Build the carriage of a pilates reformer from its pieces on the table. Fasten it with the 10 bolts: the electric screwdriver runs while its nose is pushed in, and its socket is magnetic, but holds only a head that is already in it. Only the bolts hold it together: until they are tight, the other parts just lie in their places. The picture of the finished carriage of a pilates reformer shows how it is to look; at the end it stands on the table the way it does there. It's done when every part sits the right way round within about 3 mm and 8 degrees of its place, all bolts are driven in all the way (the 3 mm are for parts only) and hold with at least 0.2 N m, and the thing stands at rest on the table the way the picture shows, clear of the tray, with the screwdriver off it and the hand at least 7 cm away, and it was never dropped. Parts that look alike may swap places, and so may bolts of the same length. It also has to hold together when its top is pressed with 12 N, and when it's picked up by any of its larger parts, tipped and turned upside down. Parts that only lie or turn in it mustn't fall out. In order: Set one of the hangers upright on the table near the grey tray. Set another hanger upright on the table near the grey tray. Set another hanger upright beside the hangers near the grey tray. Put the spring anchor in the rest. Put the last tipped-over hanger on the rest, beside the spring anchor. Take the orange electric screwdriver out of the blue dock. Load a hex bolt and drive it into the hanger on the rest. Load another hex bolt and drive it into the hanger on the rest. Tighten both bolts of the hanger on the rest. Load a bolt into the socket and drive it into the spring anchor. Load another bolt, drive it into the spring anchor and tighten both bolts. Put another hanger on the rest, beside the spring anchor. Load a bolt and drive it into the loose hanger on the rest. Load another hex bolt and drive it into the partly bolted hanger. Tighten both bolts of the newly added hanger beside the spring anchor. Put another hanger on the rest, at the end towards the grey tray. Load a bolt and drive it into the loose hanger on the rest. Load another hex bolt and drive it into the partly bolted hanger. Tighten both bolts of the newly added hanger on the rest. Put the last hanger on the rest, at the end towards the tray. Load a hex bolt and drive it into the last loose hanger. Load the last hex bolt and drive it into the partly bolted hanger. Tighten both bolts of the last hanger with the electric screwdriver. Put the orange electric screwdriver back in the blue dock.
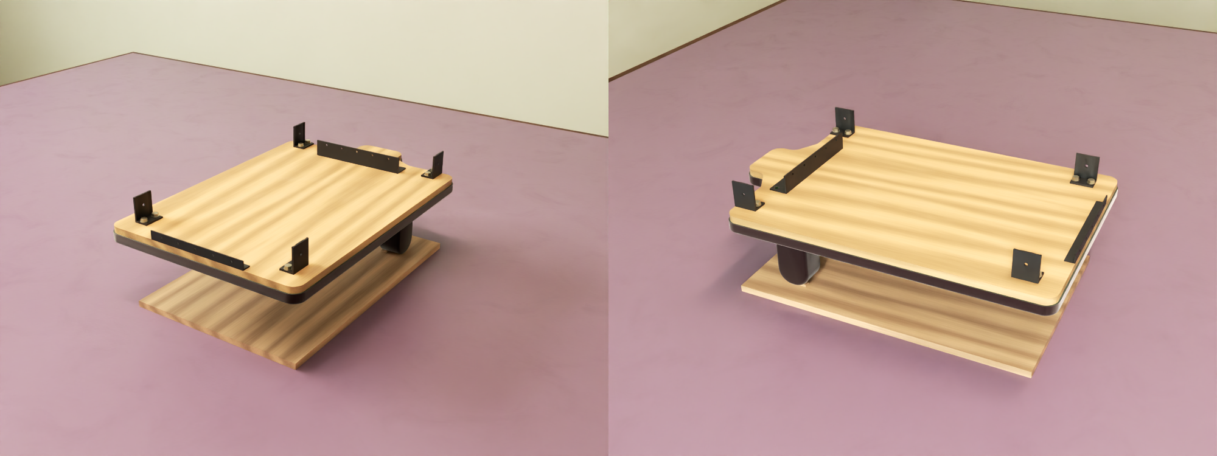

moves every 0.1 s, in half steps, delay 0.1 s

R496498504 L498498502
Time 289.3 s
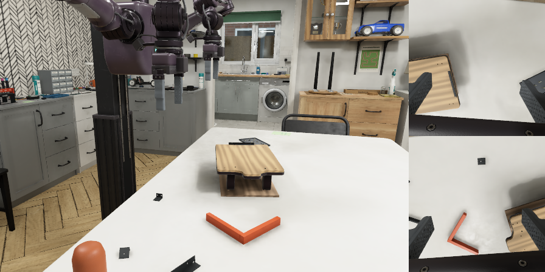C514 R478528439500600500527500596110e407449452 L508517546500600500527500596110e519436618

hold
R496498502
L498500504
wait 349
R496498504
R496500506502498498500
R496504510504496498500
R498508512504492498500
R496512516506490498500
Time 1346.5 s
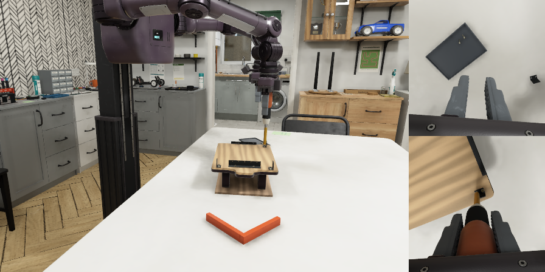C514 R556546514499600500542501591034e491454485 L562544587500600500460500409020e530453649

R496488498500498498500
R494484498500466500500
R494484498500426500500
R494484500500406500500
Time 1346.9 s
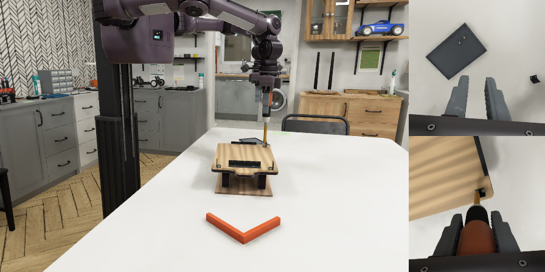C514 R556544513499600500516500599034e491452485 L562544587500600500460500409020e530453649

R494484500500402500500e500470514
R492482500500402500500
R488482502500402500500
R486484504500402500500
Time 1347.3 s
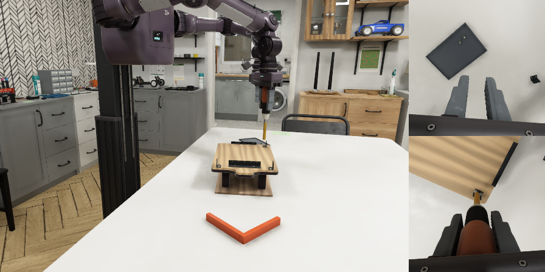C514 R555540514499600499444500583034e490445486 L562544587500600500460500409020e529454650

R486486506500402500500e498466512
R486488506500400500500
R488492504500404500500
R490496502500436500500
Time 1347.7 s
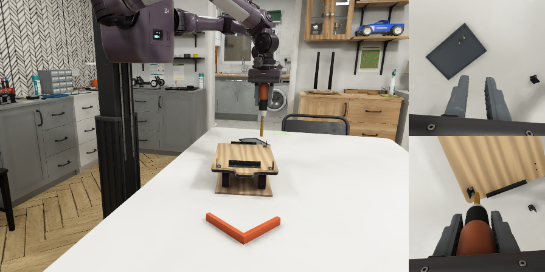C514 R553539515499600499403500522034e490437488 L562544587500600500460500409020e530453649

R494496500500476498500
R496496498500496498500
hold
hold
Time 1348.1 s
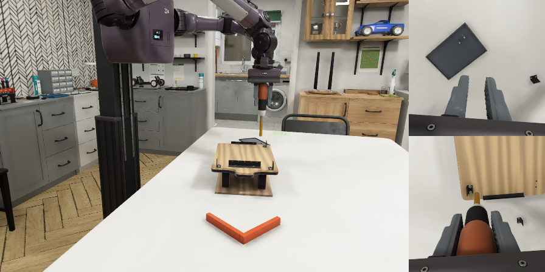C514 R553539516500600499401500511034e489436487 L562544587500600500460500409020e530453649

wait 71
R498498500
R504502500
R510508502
R514514502
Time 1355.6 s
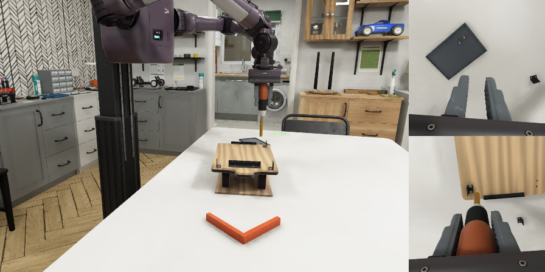C514 R554539516500600499401500512034e490438489 L562544587500600500460500409020e530453649

R514518502e512534518
R506518502
R500516498
R498514498e506526506
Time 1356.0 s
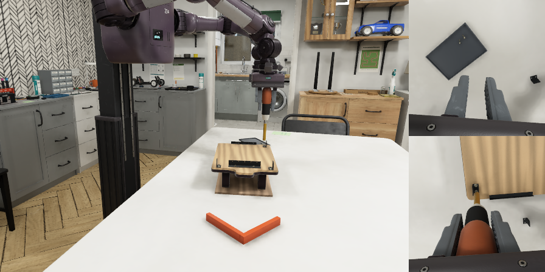C514 R557544516500600499401500512034e492443491 L562544587500600500460500409020e530453649

R496512498
R496506498
R496500500
R496498500
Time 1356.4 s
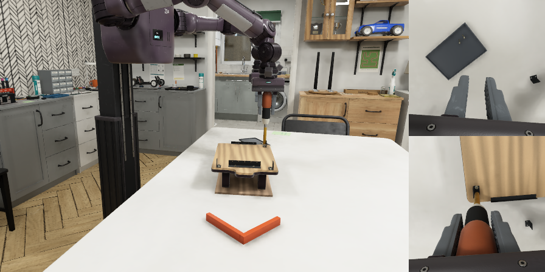C514 R557547516500600499401500512034e492445491 L562544587500600500460500409020e530453649

R496498500
hold
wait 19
R496498498
R496500498
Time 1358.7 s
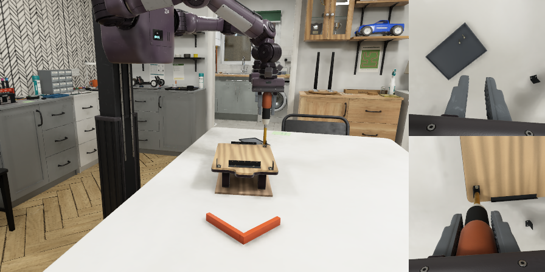C514 R557547516500600499401500512034e492446491 L562544587500600500460500409020e530453649

R496506498
R496514500500498500500
R494514500
R494506500500500500500
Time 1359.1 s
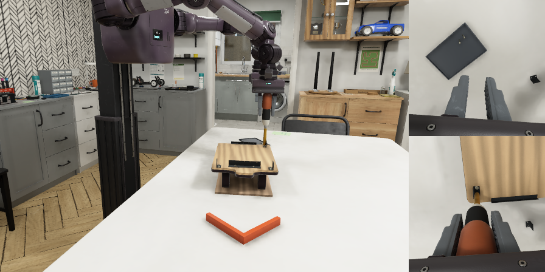C514 R557548516500600499401500511034e492447491 L562544587500600500460500409020e530453649

R496502500
R498498498
R496494498
R496494500
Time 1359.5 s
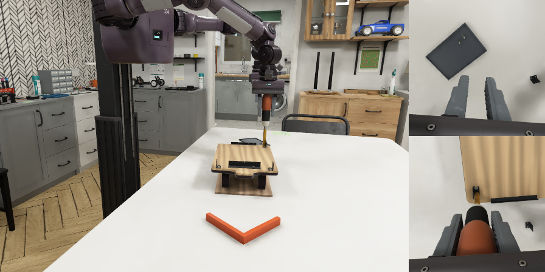C514 R557548516499600499401499511034e492447491 L562544587500600500460500409020e530453649

hold
hold
hold
hold
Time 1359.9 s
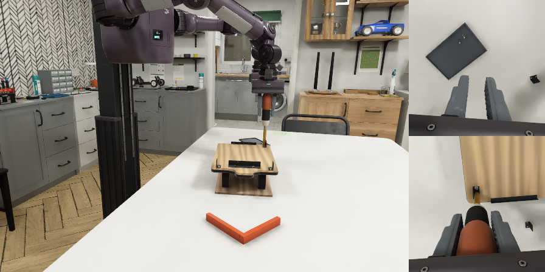C514 R557548516500600499401500511034e492446491 L562544587500600500460500409020e530453649

R496496498
hold
hold
hold
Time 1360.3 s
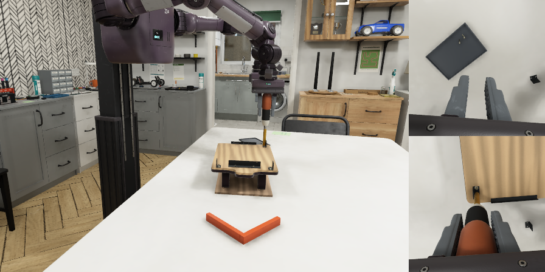C514 R557548516500600499401500511034e492446491 L562544587500600500460500409020e530453649

hold
hold
hold
hold
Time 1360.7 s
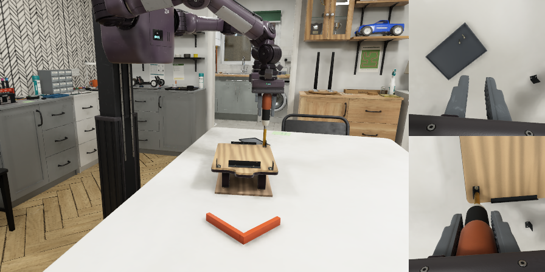C514 R557548516500600499401500511034e492446491 L562544587500600500460500409020e530453649

R496502500
R496514500
R496518498e504528506
R496504498
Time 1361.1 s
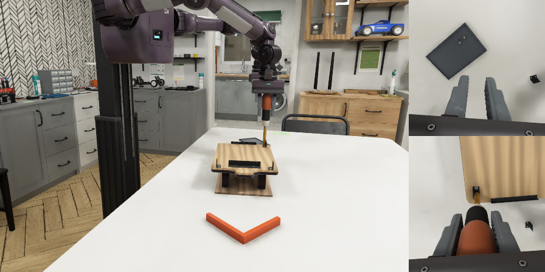C514 R557549516500600499401500511034e493448491 L562544587500600500460500409020e530453649

R498494498
R498492498
R496496498
hold
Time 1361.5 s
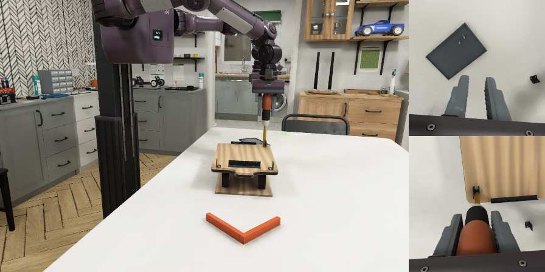C514 R557548516499600499401499511034e492448491 L562544587500600500460500409020e530454649

R496502498
R496514500
R496518500
R496504500
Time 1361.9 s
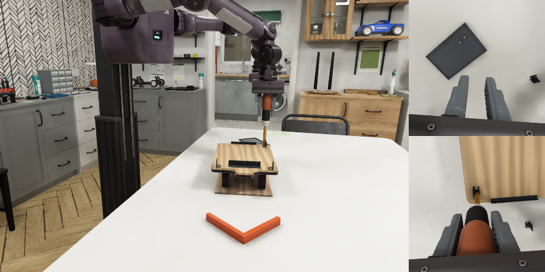C514 R557549516500600499401500511034e493449491 L562544587500600500460500409020e530453649

R496494498
R496494498
R496496498
hold
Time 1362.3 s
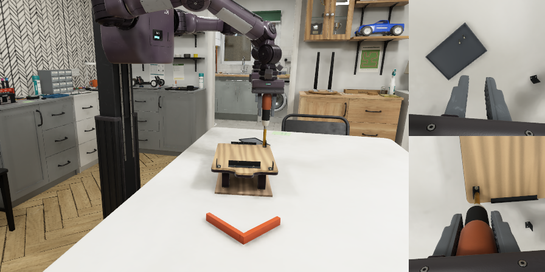C514 R557548516500600499401500511034e492448490 L562544587500600500460500409020e530454649

R496500500
R496514500
R496518500
R498504498
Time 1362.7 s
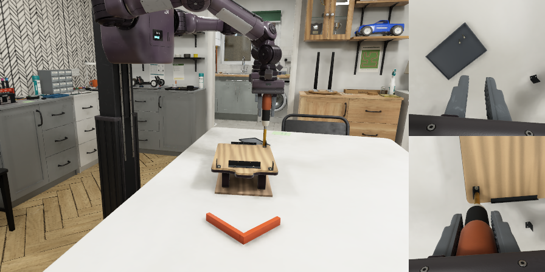C514 R557549516500600499401500511034e493449491 L562544587500600500460500409020e530453649

R498492498
R498492500
R498492500
hold
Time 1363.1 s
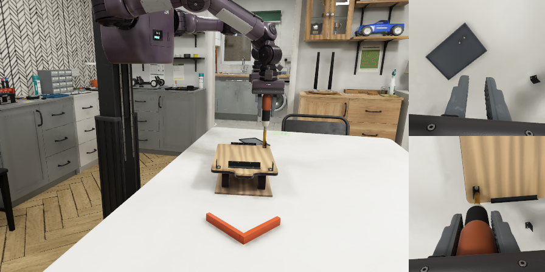C514 R557549516499600499401499511034e492449491 L562544587500600500460500409020e530454649

hold
hold
hold
hold
hold
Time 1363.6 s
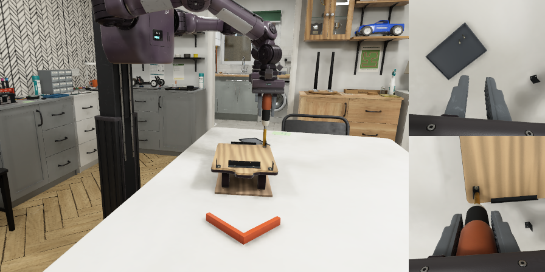C514 R557548516499600499401499511034e492448491 L562544587500600500460500409020e530453649

R498500500
R498510500
R498520500
R498512500
R498500500
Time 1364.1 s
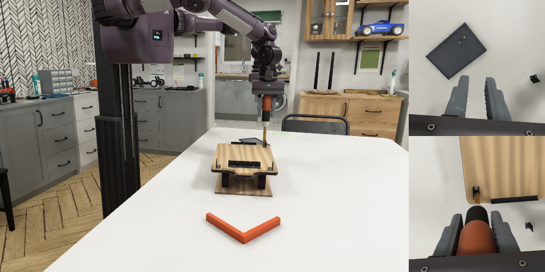C514 R557549516499600499401499511034e493449491 L562544587500600500460500409020e530453649

R498496500
R498492500
R498490500
R498490500
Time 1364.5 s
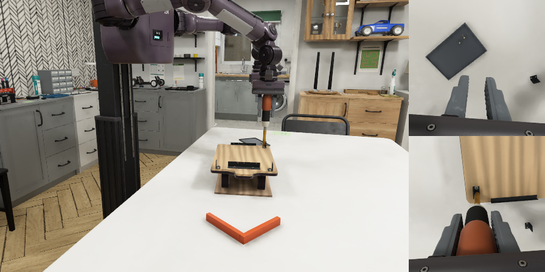C514 R557549516499600499401499511034e493449491 L562544587500600500460500409020e530454649

hold
hold
hold
hold
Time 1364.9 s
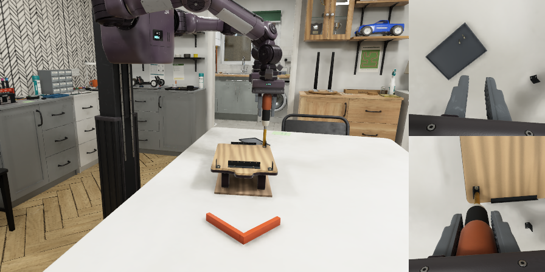C514 R557548516499600498401499511034e493448491 L562544587500600500460500409020e530453649

hold
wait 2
R498504500
R496518500
R496518500
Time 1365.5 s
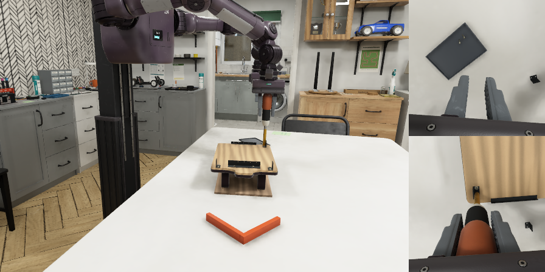C514 R557549516499600498401500511034e493449491 L562544587500600500460500409020e530453649

R496506500
R496500502
R496496502
R496494502
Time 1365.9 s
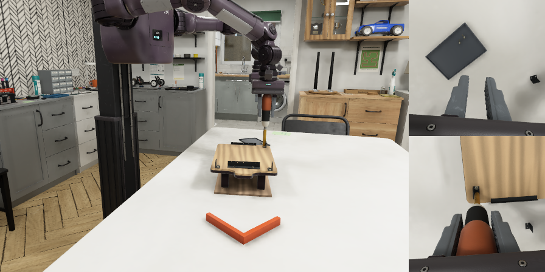C514 R557549516499600498401499511034e493449491 L562544587500600500460500409020e530454649

R496494502
R496494502
hold
hold
hold
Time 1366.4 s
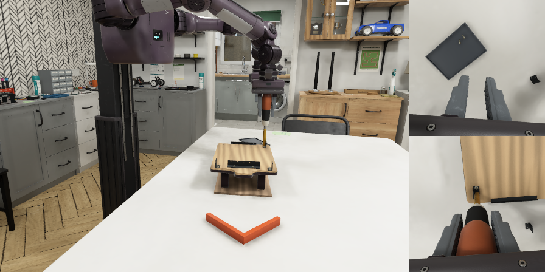C514 R557548516499600498401500511034e493448491 L562544587500600500460500409020e530453649

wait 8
R496494502
R496492502502492498500
R498490500502480500500
R498490500
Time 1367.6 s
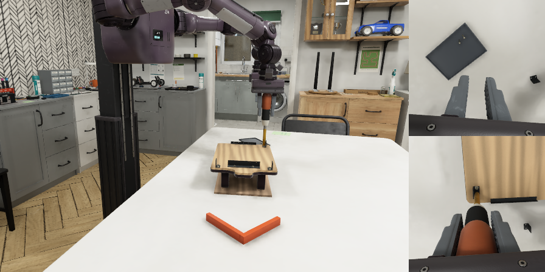C514 R557548516499600498400500506034e492448491 L562544587500600500460500409020e530453649

R496490498502510498500
R494490498500520498500
R494494496
R496498496
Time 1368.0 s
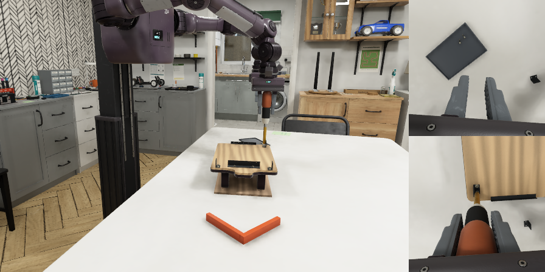C514 R557546516500600499401500511034e492447490 L562544587500600500460500409020e530453649

R496498494
R496498492
R494496486
R494496482
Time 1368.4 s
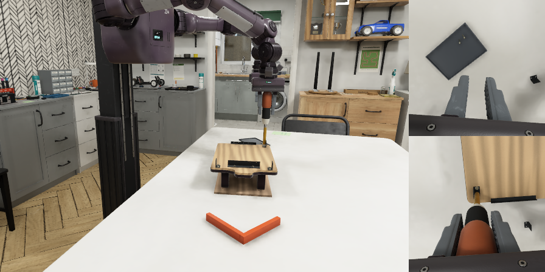C514 R557546515500600499401500511034e492447489 L562544587500600500460500409020e530453649

R496498484
R496498488
hold
hold
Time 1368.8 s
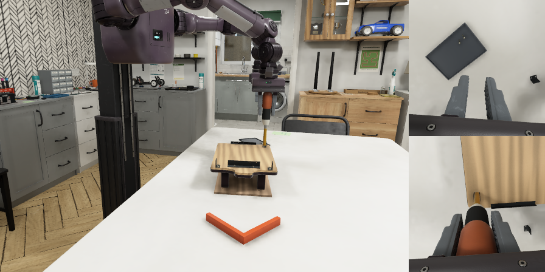C514 R556547512500600499401500511034e491447487 L562544587500600500460500409020e530453649

hold
hold
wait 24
R498498502
hold
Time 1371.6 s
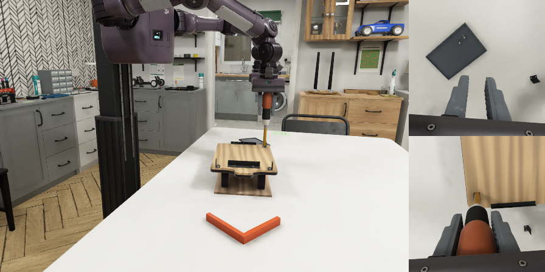C514 R557547513499600499401500511034e492447488 L562544587500600500460500409020e530453649

hold
hold
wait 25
R496498498
R496502498
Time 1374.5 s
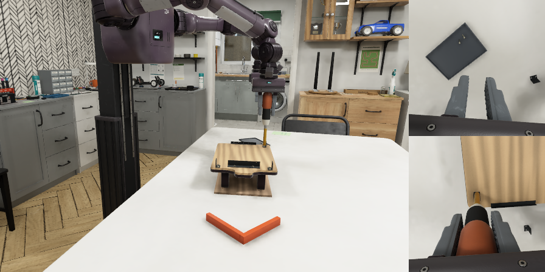C514 R557547513499600498401500511034e492447488 L562544587500600500460500409020e530453649

R496510500
R496516500
hold
R496504500
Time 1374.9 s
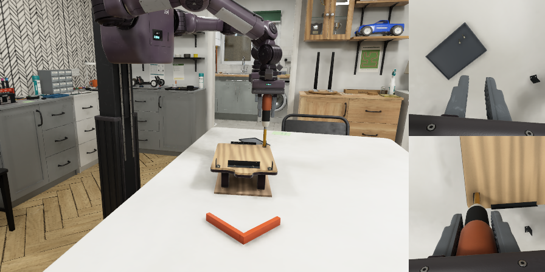C514 R556548513500600498401500511034e492449488 L562544587500600500460500409020e530453649

R496500498
hold
R496498498
R496496500
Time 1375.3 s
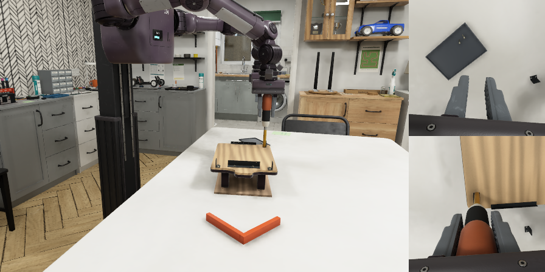C514 R556548513500600499401500511034e492448488 L562544587500600500460500409020e530453649

hold
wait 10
R496498498
R496510498
R496520498
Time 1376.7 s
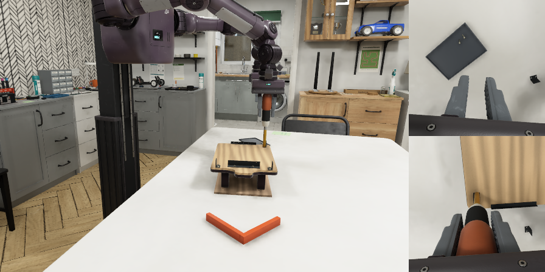C514 R556548513500600498401500511034e492448488 L562544587500600500460500409020e530453649

R496514498
R496504498
R498496498
R498494500
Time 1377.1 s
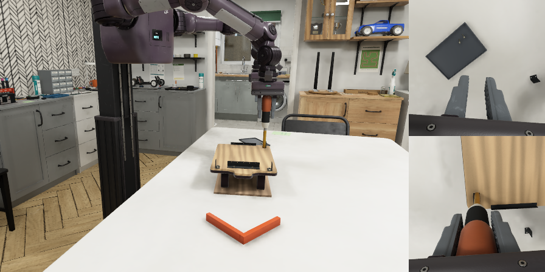C514 R556549512500600499400500510034e492449488 L562544587500600500460500409020e530453649

R496492500
R496490500
R496492498502500498500
hold
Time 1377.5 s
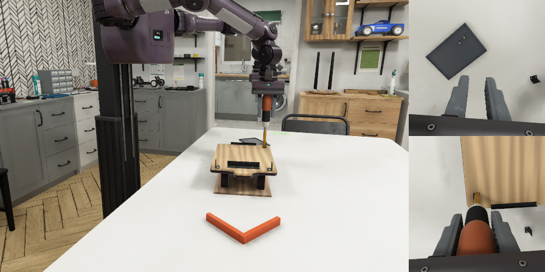C514 R556548513500600498401500511034e492449487 L562544587500600500460500409020e530453649

hold
hold
hold
hold
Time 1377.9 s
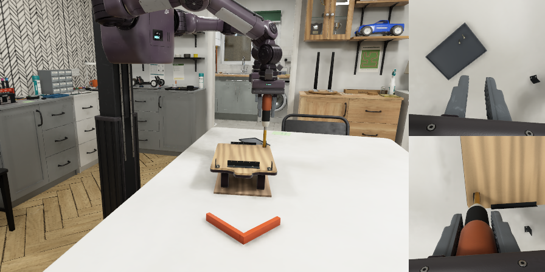C514 R556548512500600499401500511034e491448487 L562544587500600500460500409020e530453649

hold
R496504500
R498518500
R496518500
R496506500
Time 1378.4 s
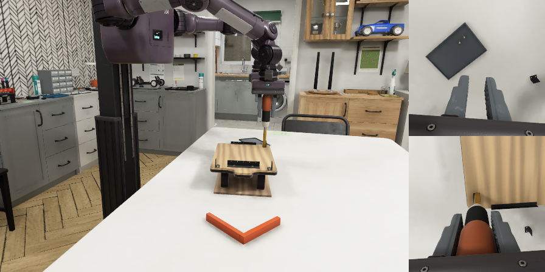C514 R556549512500600499401500511034e492449488 L562544587500600500460500409020e530453649

R496500500
R496494500
R496494500
R496492500
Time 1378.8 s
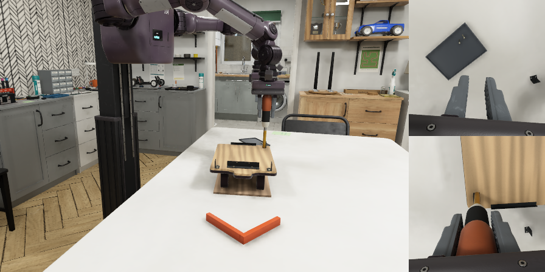C514 R556549512500600499401500511034e492449487 L562544587500600500460500409020e530454649

hold
R496494500
hold
hold
hold
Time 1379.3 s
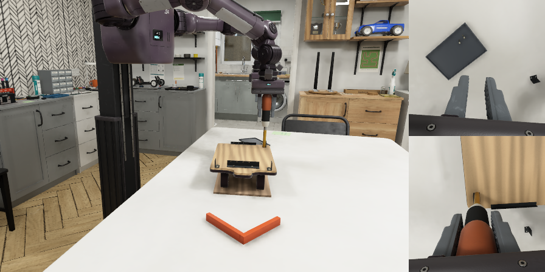C514 R556548512500600499401500511034e491448487 L562544587500600500460500409020e530453649

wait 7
R496494500
R496492500500494500500
R498490500500480500500
R496490500502486498500
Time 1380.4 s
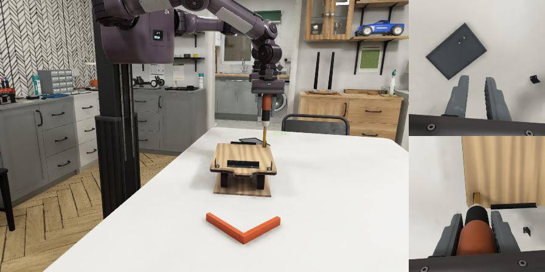C514 R556547513500600499400500504034e492448487 L562544587500600500460500409020e529453649

R496492498502510498500
R496492496500518500500
R496492498500510500500
R496494500
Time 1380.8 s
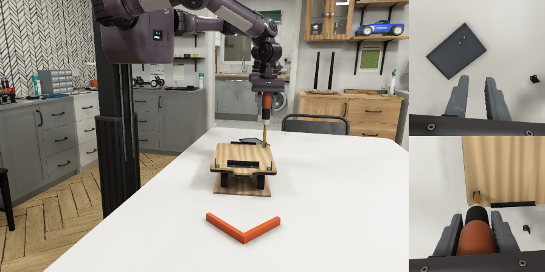C514 R556546512500600499401500510034e491448487 L562544587500600500460500409020e530453649

R496494500
hold
hold
hold
hold
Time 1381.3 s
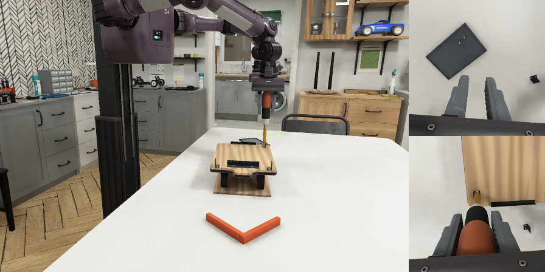C514 R556546513500600499401500511034e491447486 L562544587500600500460500409020e530453649

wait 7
R496492498
R496486500
R496482500
R496480498
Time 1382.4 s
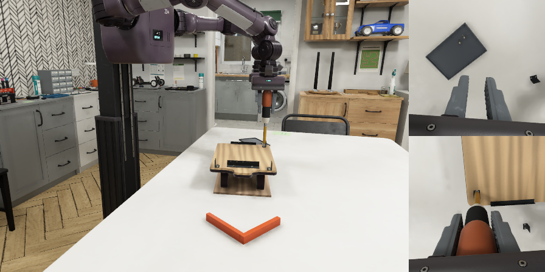C514 R556544513500600499401500511034e491446486 L562544587500600500460500409020e530453649

R494478498
R490478500
R484480504e498486504
R480482508
